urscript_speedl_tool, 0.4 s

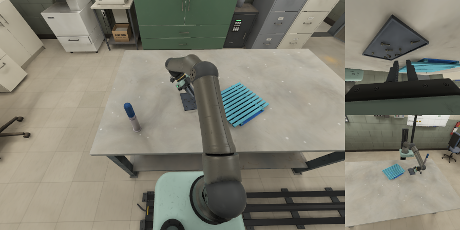R 130 627 601, 60 67 -43, 56 2 83, 18. Base. Camera 674, 0 82 57, 100 0 0

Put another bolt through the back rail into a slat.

speedl(in_tool([0.037, -0.007, 0.006, -0.02, -0.06, 0.02]), a=5)
rq_move(213)
set_base([0.000, 0.000, 0.000])
